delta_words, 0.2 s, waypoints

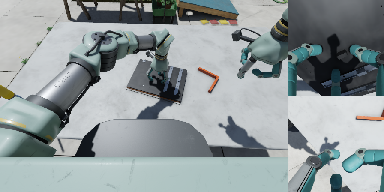R 343 338 290, 0 100 0, 90 0 43, 10, tips 0 0 147, 17 10 108, -17 10 109. L 80 568 469, 0 100 -1, 31 1 95, 56, tips 0 36 147, 31 -18 146, -31 -18 147. Base. Head 0 59. Camera 1366, 0 86 52, 100 0 0

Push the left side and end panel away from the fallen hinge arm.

R right 0 open 1i500500500m500500500 L left 1 down 1 near 2 open 1t500500500i500500500m499500501 B500500500
